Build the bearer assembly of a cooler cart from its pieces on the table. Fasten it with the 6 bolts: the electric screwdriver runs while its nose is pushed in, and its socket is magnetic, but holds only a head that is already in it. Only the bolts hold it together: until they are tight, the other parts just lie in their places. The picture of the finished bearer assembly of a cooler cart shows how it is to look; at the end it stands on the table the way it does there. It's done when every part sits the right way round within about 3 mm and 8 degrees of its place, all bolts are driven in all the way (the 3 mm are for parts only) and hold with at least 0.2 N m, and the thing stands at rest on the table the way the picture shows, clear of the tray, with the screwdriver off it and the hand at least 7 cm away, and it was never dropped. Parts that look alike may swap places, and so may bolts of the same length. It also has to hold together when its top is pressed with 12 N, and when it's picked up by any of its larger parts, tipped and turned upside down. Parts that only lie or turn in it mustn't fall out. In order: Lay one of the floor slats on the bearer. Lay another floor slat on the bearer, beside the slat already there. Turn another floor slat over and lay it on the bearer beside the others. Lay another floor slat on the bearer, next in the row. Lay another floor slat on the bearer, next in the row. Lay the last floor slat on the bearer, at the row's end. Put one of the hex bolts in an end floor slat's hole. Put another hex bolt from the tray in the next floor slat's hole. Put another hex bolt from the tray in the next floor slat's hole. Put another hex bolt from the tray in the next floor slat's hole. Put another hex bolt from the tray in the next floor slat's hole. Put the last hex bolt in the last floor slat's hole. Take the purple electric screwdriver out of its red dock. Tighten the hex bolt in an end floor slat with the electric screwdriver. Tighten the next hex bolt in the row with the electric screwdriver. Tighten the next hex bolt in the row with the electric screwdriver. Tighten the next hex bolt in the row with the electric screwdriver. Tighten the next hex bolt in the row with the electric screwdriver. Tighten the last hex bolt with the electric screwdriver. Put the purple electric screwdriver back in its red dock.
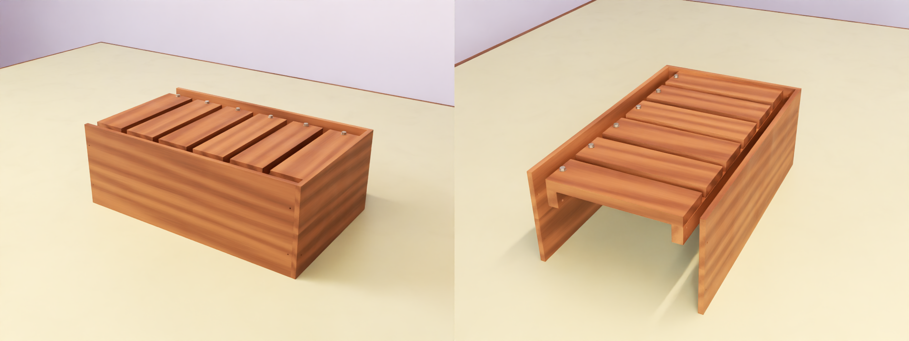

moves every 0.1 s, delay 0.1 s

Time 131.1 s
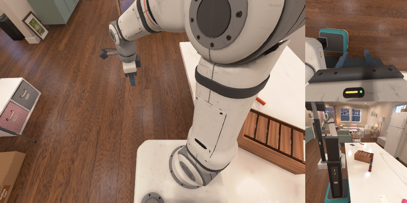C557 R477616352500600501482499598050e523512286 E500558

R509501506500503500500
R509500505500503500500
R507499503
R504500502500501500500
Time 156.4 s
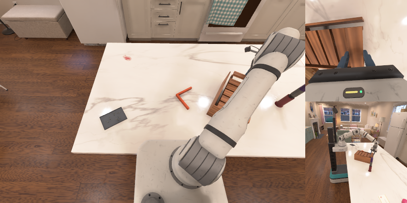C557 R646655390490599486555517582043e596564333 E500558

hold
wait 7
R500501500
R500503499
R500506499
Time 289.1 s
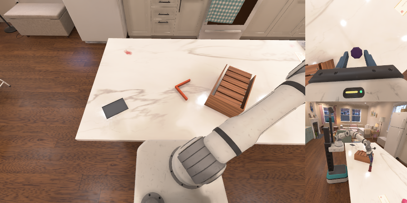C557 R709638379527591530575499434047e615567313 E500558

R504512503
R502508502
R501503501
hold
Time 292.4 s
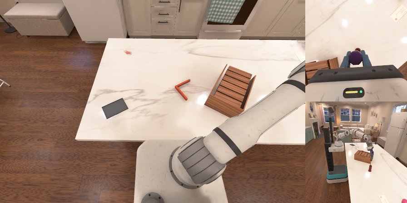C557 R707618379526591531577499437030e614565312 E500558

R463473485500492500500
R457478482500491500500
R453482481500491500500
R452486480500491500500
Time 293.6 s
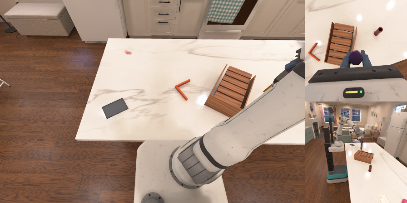C557 R650602356513591539596499471030e572517286 E500558

R459499483500492501500
R464502485500493501500
R468504487500493501500
R473506489500494500500
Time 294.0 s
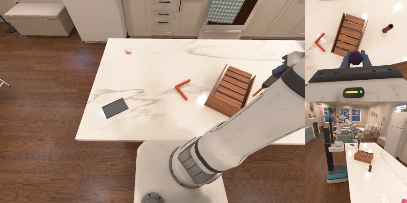C557 R631602348507591541599500483030e557511277 E500558

R479508491500495500500
R485509494500496500500
R490509496
R494507498
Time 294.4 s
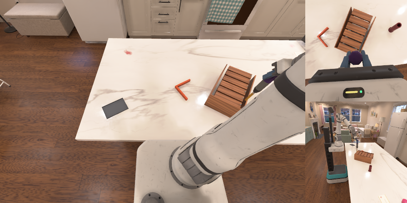C557 R625606346505591541599499489030e554511275 E500558

R497505499500499500500
hold
R500500499
hold
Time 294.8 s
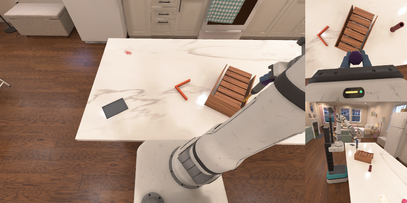C557 R624608345505591541599499490030e554511275 E500558

hold
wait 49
R500502499
R500507498
R500511498
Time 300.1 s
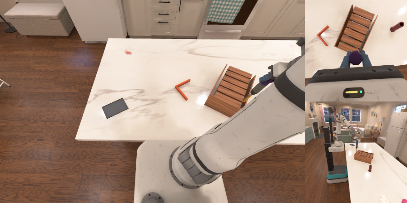C557 R624609345505591541599499490030e554511275 E500558

R500511499
R500509500
R499505500
R499503499
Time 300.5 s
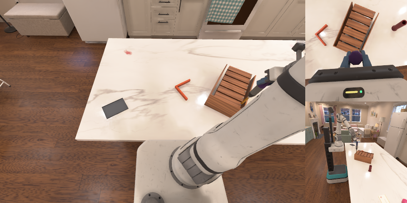C557 R624614345505591541599499490030e556511277 E500558

R500502499
R500503499
R500504500
hold
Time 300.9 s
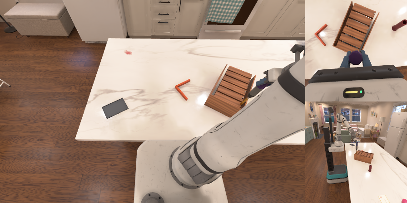C557 R624615345505591541599499490030e556511277 E500558

R500499500
R500498500
hold
hold
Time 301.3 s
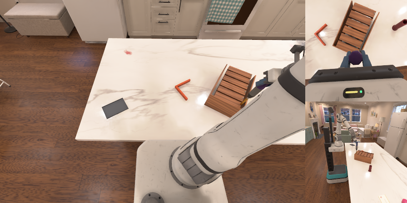C557 R624615345505591541599499490030e556511277 E500558

hold
hold
hold
R500500500
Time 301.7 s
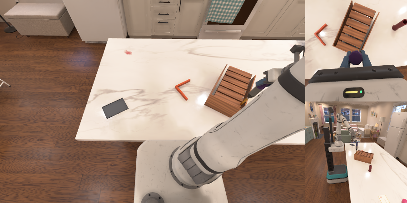C557 R624615345505591541599499490030e557511277 E500558

R500501500
hold
hold
hold
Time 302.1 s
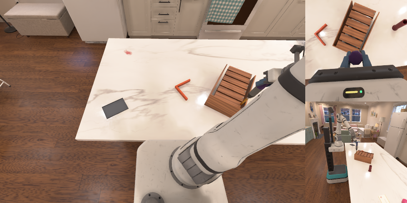C557 R624615345505591541599499490030e557511277 E500558

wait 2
R500502500
R500504500
R500505500
hold
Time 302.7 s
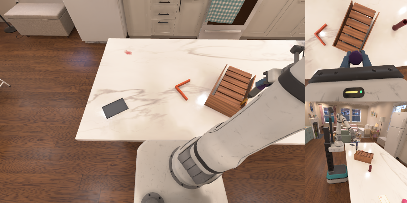C557 R624616345505591541599499490030e557511277 E500558

R500504500
hold
hold
hold
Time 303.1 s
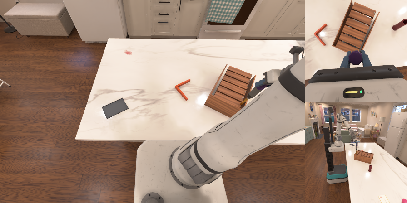C557 R624616345505591541599499490030e557511278 E500558

hold
hold
hold
R500504501
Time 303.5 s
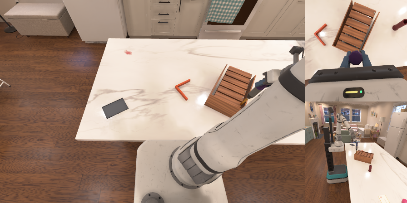C557 R624616345505591541599499490030e557511278 E500558

hold
hold
hold
hold
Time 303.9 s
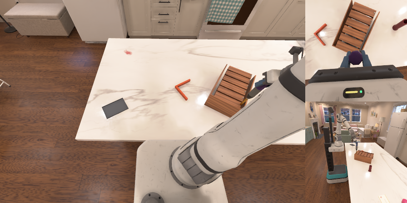C557 R624616345505591541599499490030e557512278 E500558

hold
hold
R500504500
hold
